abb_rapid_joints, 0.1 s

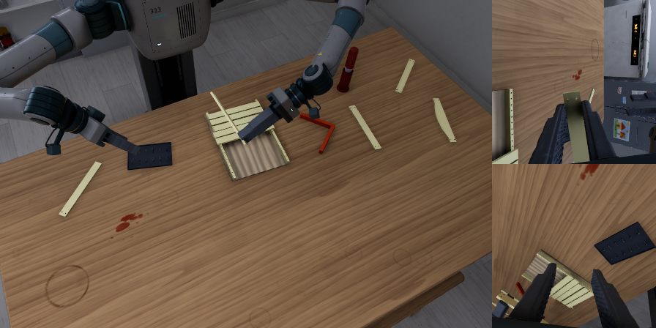R joints 92 67 -71 107 -60 87 -68, 534 -299 246, 1 53 -85, -92 -33 -22, 52. L joints 107 39 -114 99 -20 35 24, 623 13 211, -1 -86 -50, 11 -50 86, 23. Torso joints 580. Base. Camera 1269 -336 1133, -50 27 -82, 46 89 2
T_ROB_R: MoveAbsJ [91.6,66.6,-70.7,106.7,-60.1,86.8,-68.4], vmax, fine, tool0;
T_ROB_R: g_MoveTo 52.1;
T_ROB_L: MoveAbsJ [107.0,39.3,-114.3,99.1,-20.1,35.5,23.7], vmax, fine, tool0;
T_ROB_L: g_MoveTo 23.4;
Set_torso [579.7];
Set_base [0.0,0.0,0.0];

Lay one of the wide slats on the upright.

T_ROB_R: MoveAbsJ [95.4,68.0,-73.4,112.3,-70.0,98.2,-63.0], vmax, fine, tool0;
T_ROB_L: MoveAbsJ [112.5,36.0,-118.4,101.4,-29.9,35.8,19.7], vmax, fine, tool0;
T_ROB_L: g_MoveTo 19.5;
Set_torso [588.0];
Set_base [0.0,-0.1,0.0];
